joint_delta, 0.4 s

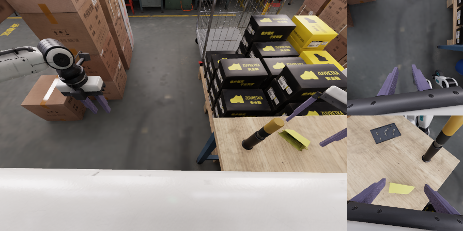R joints 81 70 -103 58 115 -91 -144, 374 -514 100, -28 35 -89, 78 63 0, 124. L joints 81 59 -96 101 83 -78 -134, 453 311 108, -1 0 -100, 5 -100 0, 44. Torso joints 395. Base. Camera 140 1 588, 52 1 -86, 1 -100 0

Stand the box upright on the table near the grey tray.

R496526503517500506504500 L499478502485501498492500 B509500503
